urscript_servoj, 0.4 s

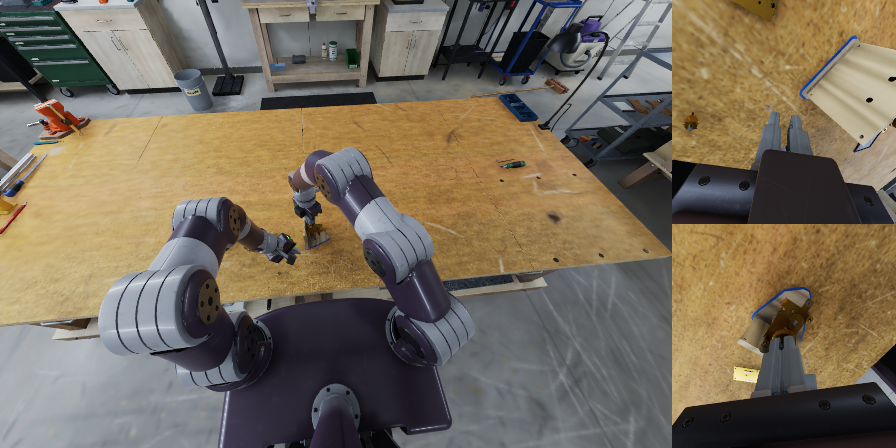R joints -29 53 11 75 -2 41 -101, 494 42 134, 2 -3 -100, -74 -67 1, 3. L joints 2 12 84 68 79 24 -43, 399 113 60, 19 -39 -90, 52 -74 43, 12. Torso joints 745. Base. Camera 13 -6 848, 54 -6 -84, -10 -99 0
servoj([-0.5022, 0.9302, 0.1926, 1.3041, -0.0408, 0.7120, -1.7634]) # right
rq_move(247) # right
servoj([0.0348, 0.2027, 1.4703, 1.1898, 1.3747, 0.4118, -0.7563]) # left
rq_move(222) # left
set_torso([0.745])
set_base([0.000, 0.000, 0.0000])

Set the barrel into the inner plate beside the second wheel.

servoj([-0.5044, 0.9532, 0.1878, 1.3072, -0.0505, 0.6856, -1.7529]) # right
rq_move(255) # right
servoj([0.0344, 0.2206, 1.4872, 1.1565, 1.3888, 0.4104, -0.7757]) # left
set_torso([0.750])
